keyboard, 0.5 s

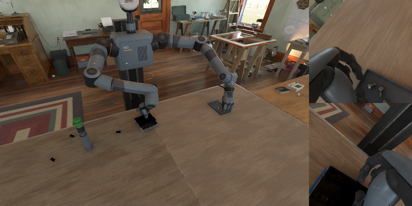R -82 701 783, 0 100 0, -42 0 91, 5, tips 17 31 108, 25 61 109, 6 44 75, -13 40 66. L 484 698 837, -1 100 0, 12 0 99, 5, tips 17 -31 108, 25 -61 109, 6 -44 75, -13 -40 67. Base. Camera 722, -1 60 80, 100 2 0

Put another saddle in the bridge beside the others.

R> r1 x5 thumb 1 1 -2 index 0 -2 -2 middle 0 0 -3 ring 0 0 -3 L> x1
